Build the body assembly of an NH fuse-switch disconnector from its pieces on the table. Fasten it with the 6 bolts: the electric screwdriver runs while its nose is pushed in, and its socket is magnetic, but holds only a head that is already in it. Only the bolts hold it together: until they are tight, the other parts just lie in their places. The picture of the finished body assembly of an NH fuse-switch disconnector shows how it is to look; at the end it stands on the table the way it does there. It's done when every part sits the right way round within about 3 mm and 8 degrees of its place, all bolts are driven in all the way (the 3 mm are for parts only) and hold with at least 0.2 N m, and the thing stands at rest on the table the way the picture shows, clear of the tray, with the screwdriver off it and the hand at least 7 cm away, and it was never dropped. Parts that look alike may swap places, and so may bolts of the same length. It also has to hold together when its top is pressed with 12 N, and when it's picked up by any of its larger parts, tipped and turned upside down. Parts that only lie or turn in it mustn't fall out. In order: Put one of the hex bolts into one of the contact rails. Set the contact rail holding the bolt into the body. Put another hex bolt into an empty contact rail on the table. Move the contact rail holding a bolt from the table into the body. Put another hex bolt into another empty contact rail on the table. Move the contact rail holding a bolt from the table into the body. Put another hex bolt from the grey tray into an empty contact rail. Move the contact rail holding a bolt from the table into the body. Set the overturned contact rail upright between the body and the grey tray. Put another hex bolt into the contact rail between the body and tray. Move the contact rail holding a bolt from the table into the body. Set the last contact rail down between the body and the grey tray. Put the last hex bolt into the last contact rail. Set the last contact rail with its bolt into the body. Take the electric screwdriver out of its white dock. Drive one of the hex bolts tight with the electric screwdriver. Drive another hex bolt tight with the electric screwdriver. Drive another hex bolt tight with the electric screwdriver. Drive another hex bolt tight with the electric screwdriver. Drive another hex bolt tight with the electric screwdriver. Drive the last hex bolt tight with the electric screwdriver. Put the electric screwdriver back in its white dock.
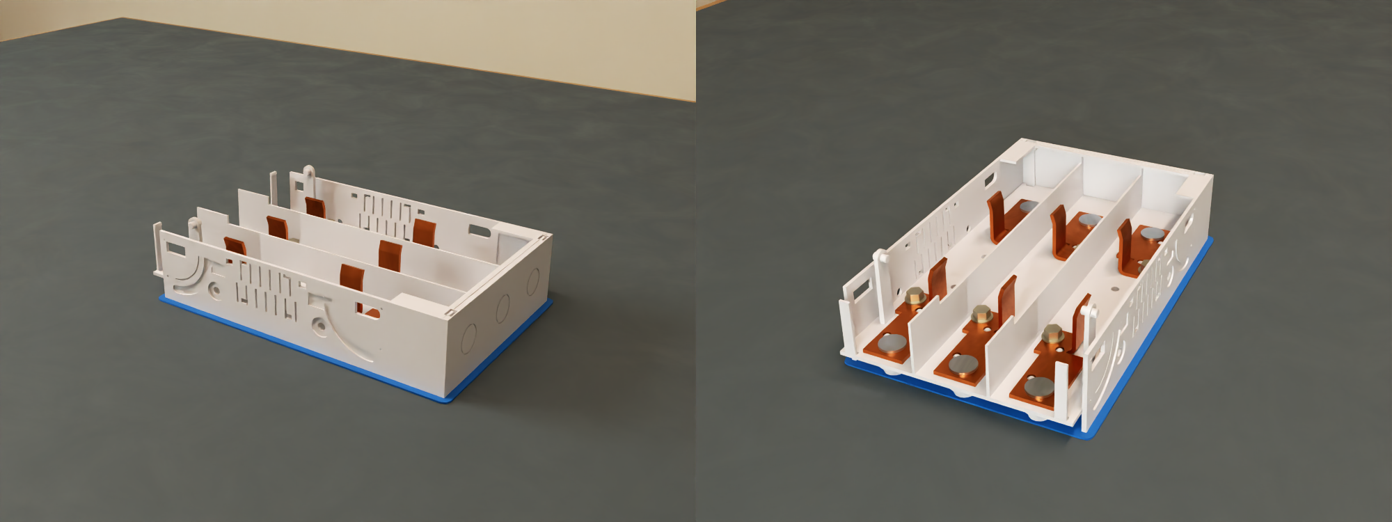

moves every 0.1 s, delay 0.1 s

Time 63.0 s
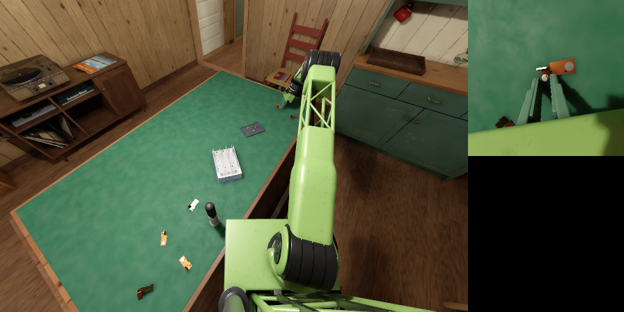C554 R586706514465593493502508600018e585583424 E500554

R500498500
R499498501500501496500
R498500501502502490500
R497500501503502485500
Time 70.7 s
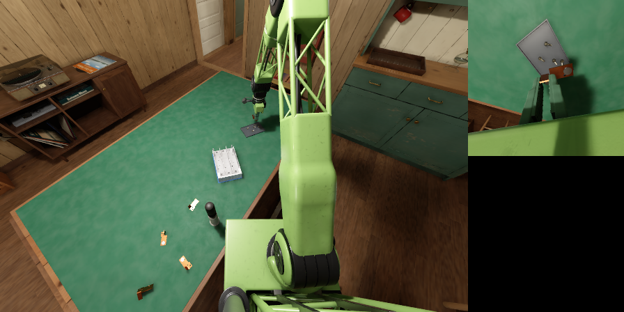C554 R529680451501600501488499599013e533516391 E500554

R477501470500497500500
R484501478
R490499486499499500500
R495499493
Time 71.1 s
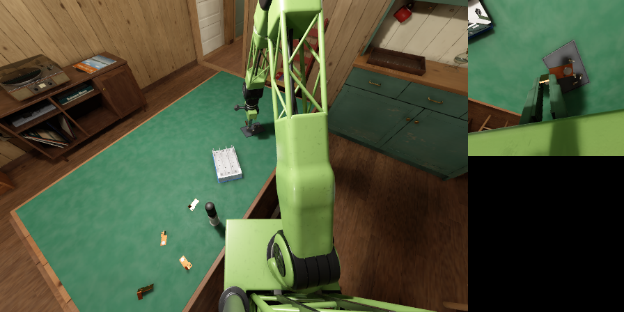C554 R520680439500600502484498599013e527513387 E500554

hold
hold
hold
hold
hold
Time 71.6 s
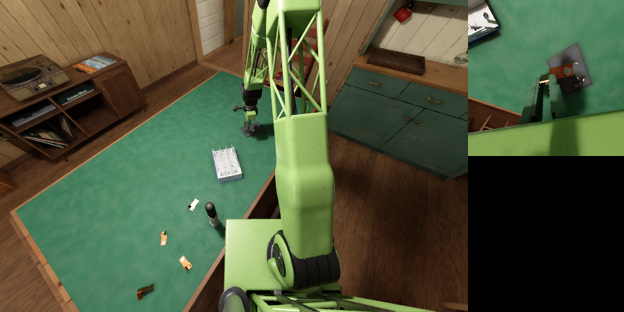C554 R519680438500600501484499599013e526513387 E500554

hold
B495504502
B484511505
B472519508
B463527511
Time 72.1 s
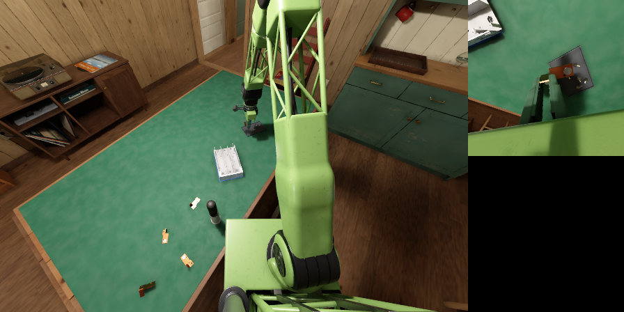C554 R519680438500600501484499599013e524513385 E500554

B457531513
B454534514
B454535514
B457533514
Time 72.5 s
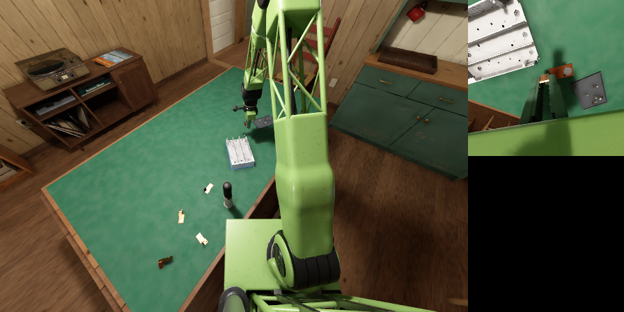C554 R519680438500600501484499599013e524513384 E500554

B464529512
B472522509
B482514506
hold
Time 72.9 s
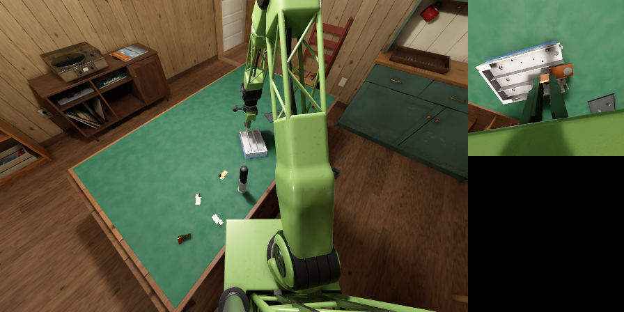C554 R519680438500600501484499599013e526513386 E500554

hold
hold
hold
hold
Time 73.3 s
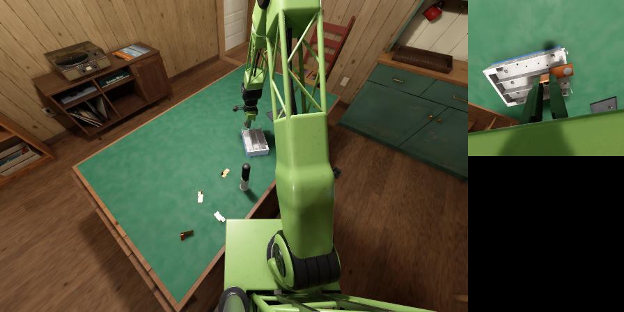C554 R519680438500600501484499599013e526513387 E500554

hold
hold
hold
hold
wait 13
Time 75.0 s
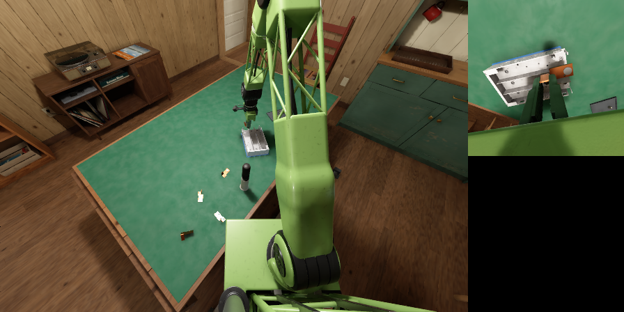C554 R519680438500600501484499599013e526513387 E500554

hold
hold
hold
hold
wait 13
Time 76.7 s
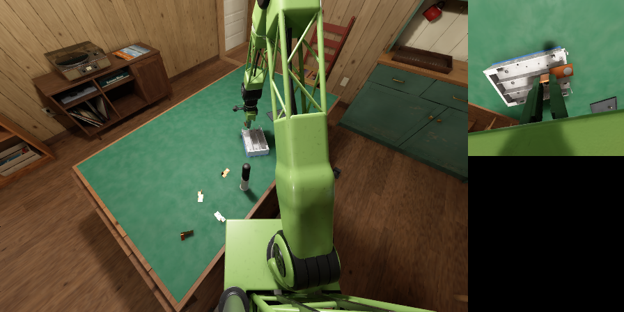C554 R519680438500600501484499599013e526513387 E500554

hold
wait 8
R500503500
R500511500500501500500
R501517500
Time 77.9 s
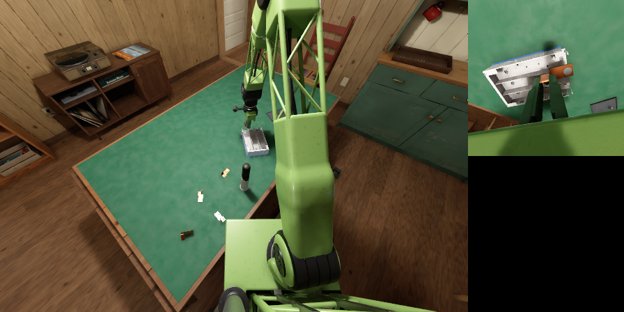C554 R519682438500600501484499599013e526514388 E500554

R503518500
R503518500
R502519500
R500517500
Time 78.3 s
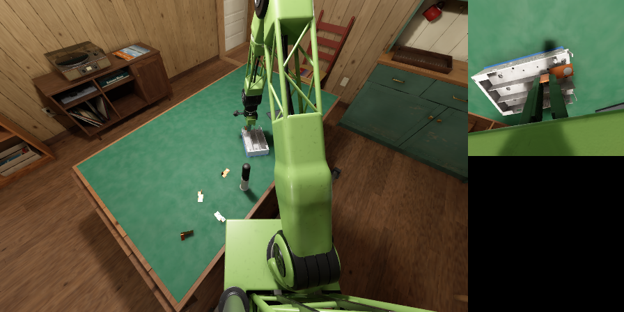C554 R520691438500600501484499599013e526520394 E500554

R498513501
R496511501
R498509501
R500508501
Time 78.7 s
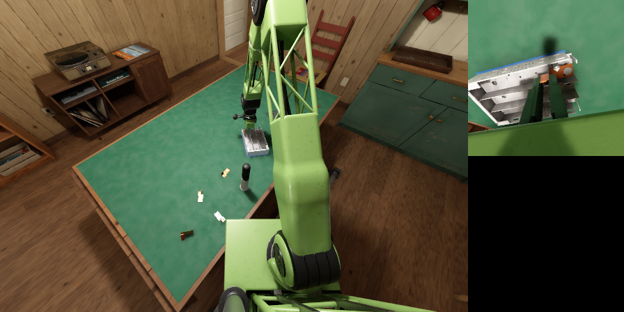C554 R519696438500600501484499599013e525524397 E500554

R500508501
R500506501
hold
hold
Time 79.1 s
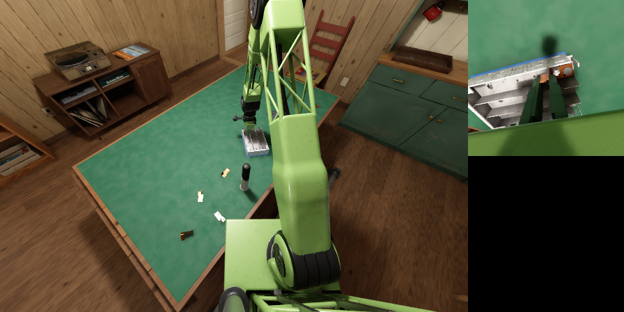C554 R519699439500600501484499599013e525527399 E500554

hold
hold
R500500500
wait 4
R500500500499500500500
hold
hold
hold
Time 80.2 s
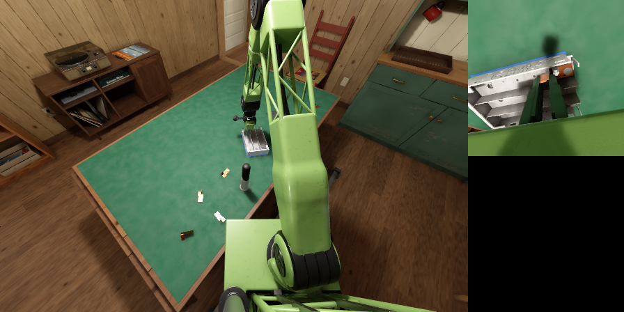C554 R519699438500600500484500599013e525527399 E500554

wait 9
R500501500
R500504500
R500507500e500507499
R500506500
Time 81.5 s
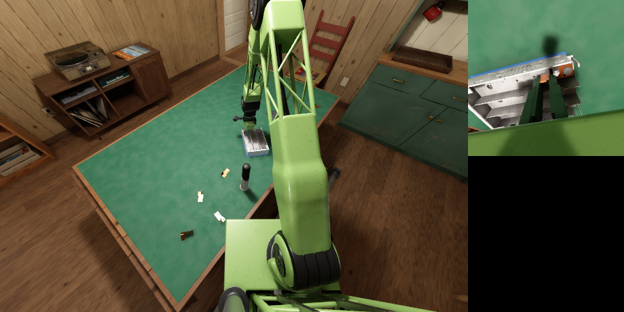C554 R519700439500600500484500599013e525528399 E500554

hold
hold
hold
hold
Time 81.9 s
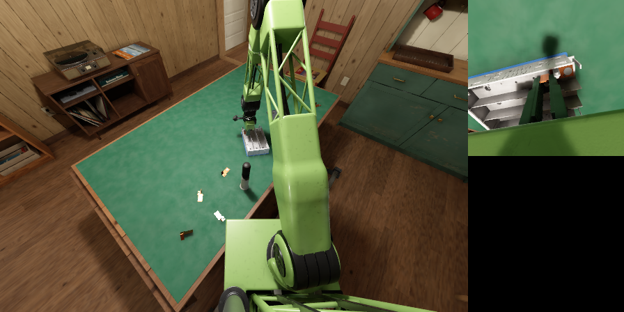C554 R519699439500600500484500599013e525527399 E500554

hold
hold
hold
hold
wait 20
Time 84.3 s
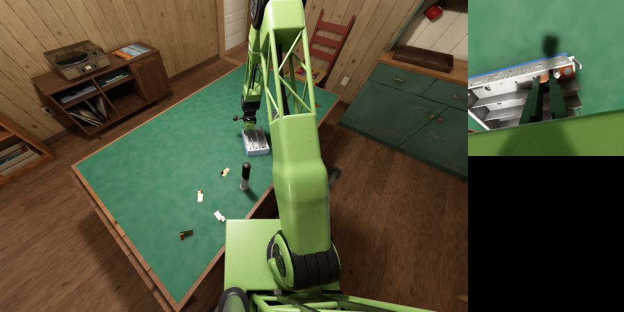C554 R519699439500600500484500599013e525527399 E500554

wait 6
R500501500500500500515
R500501500500500500507
R500501500
hold
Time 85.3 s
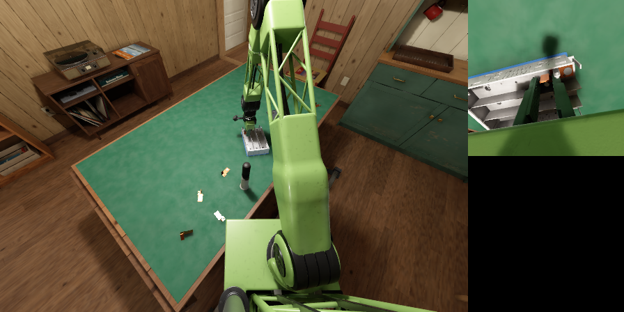C554 R519699438500600500484500599020e525527399 E500554

hold
hold
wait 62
R500496500
R500490500
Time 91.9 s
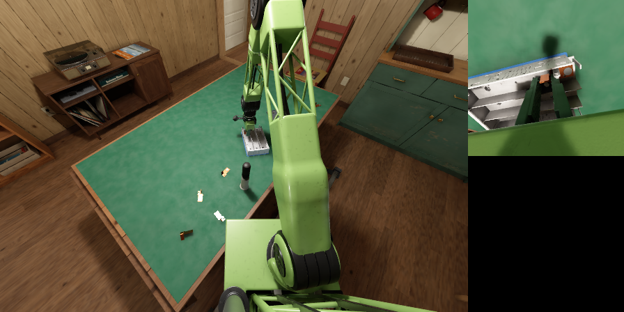C554 R519699438500600500484500599020e525526398 E500554

R501486500
R502485500
R506489504499498498500
R513494510497496495500
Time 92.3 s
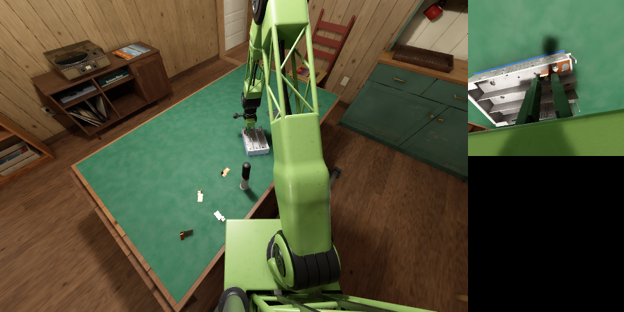C554 R520692439500600500484500599020e526522395 E500554

R524499517495494492500
R534500524495493488500
R540500530496492485500
R542501533498490483500
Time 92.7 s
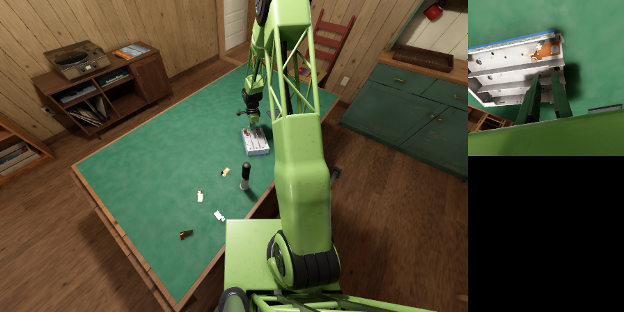C554 R532692447515599494475510596020e529527400 E500554

R543500534501490481500
R542497535504490480500
R540497534506490480500
R538497531508490481500
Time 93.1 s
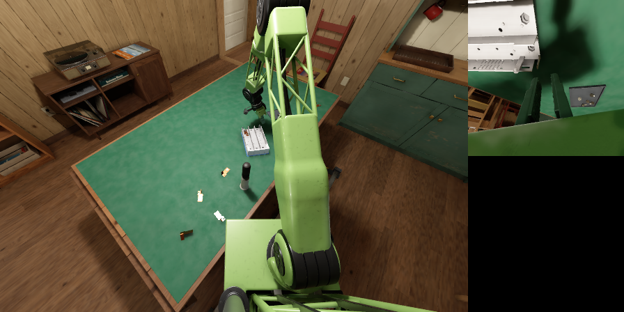C554 R551691463542591500465516592020e530534405 E500554

R536497530510490483500
R534496530512490485500
R532496530513490486500
R528497530513489487500
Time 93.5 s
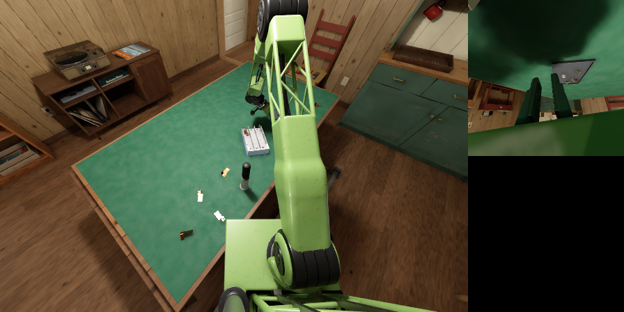C554 R567689476561576520455512589020e533539409 E500554

R526496529514489489500
R523499526513489492500
R518507520511491494500
R511513514508494496500
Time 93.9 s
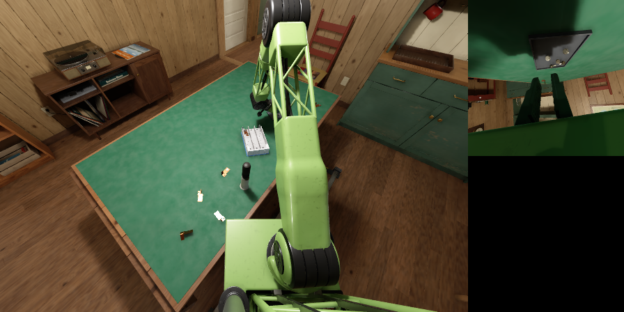C554 R577688488566561543443503582020e538546413 E500554

R504514506
R501512500
R500507500501499500500
hold
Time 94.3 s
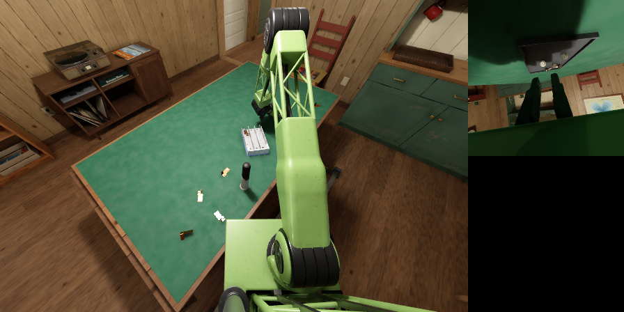C554 R579694490566557549440501580020e539550415 E500554

hold
hold
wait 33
R502502501500500500503
R508507505500500500503
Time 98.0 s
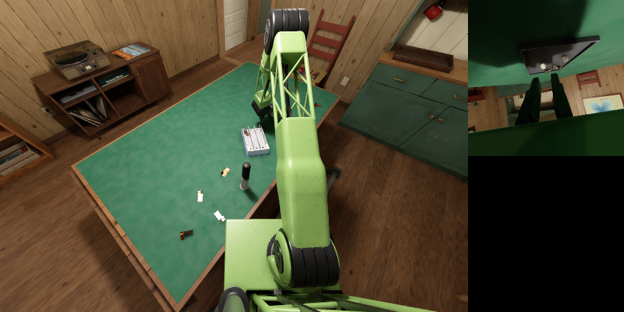C554 R579694490565557550439500580020e540551416 E500554

R513511508500500500503
R509512506500500500495
R501511501
R499507500
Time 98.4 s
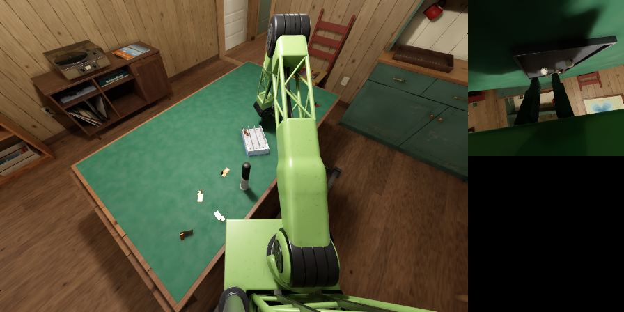C554 R583698493565557550439500580018e542556418 E500554

R500504500
R500502500
hold
hold
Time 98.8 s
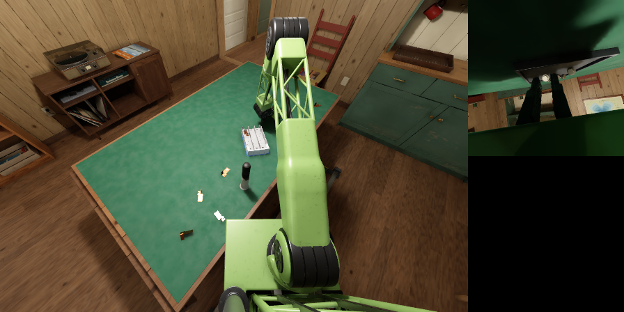C554 R583700493565557550439500580018e542556419 E500554

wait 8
R500500500500500500482
hold
hold
hold
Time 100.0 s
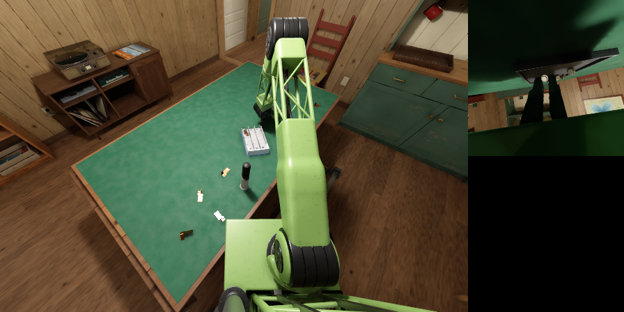C554 R583700493565557550439500580011e542556419 E500554

hold
hold
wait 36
R500497500
R500491499
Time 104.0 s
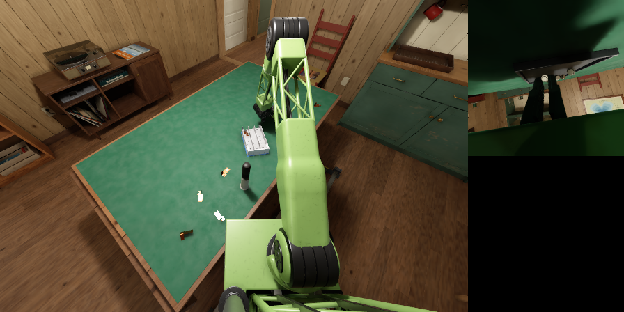C554 R583699493565557550439500580010e542556418 E500554

R500483499
R500474499
R501475500
R501484500
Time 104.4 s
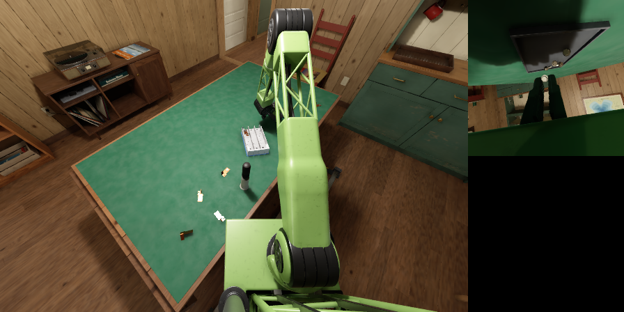C554 R583690493565557550439500580010e542548415 E500554

R500493501
hold
hold
hold
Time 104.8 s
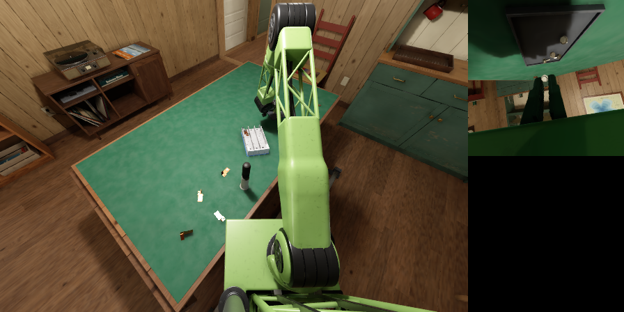C554 R583688493565557550439500580010e542547413 E500554

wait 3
B503498497
B512490485
B523480470
B533473459
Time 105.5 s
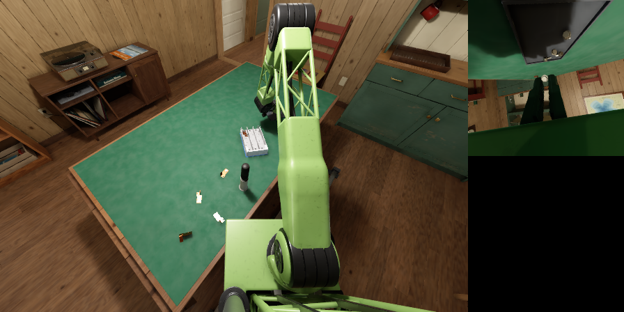C554 R583688493566557550439500580010e547547416 E500554

B537472455
R500500500 B534476460
B525484471
B511493487
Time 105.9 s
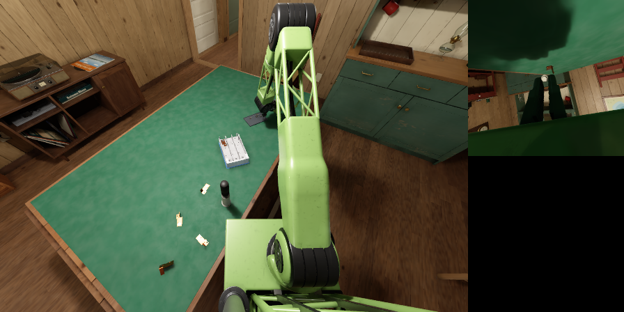C554 R583688492565557550439500580010e544547414 E500554

hold
hold
hold
hold
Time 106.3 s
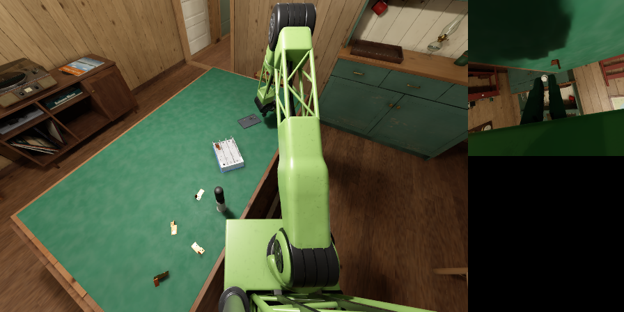C554 R583688492565557550439500580010e542547413 E500554

hold
hold
hold
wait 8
R501500500499503501500
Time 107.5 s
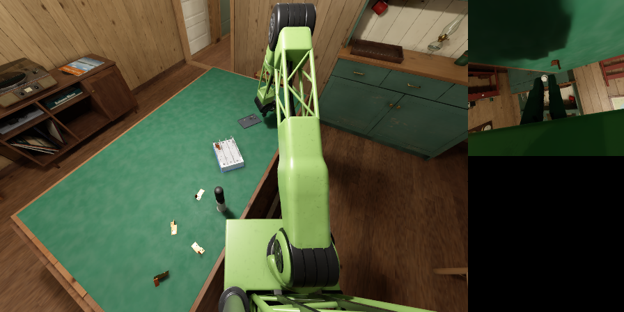C554 R583688493565557550439500580010e542547413 E500554

R503501500499507502500
R506502500498513505500
R508502500497518508500
R508502501497521510500
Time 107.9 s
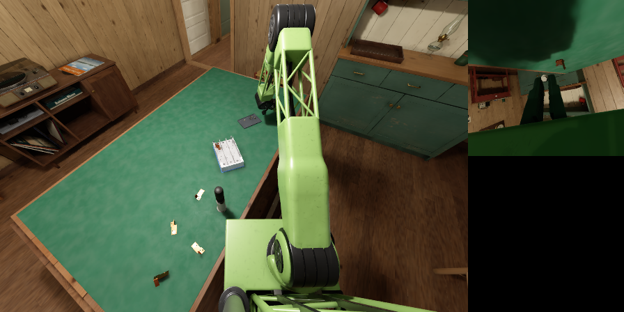C554 R586689493569563535455499590010e543548414 E500554

R507502501498521511500
R506502501498521513500
R506503502499522514500
R506505503500523516500
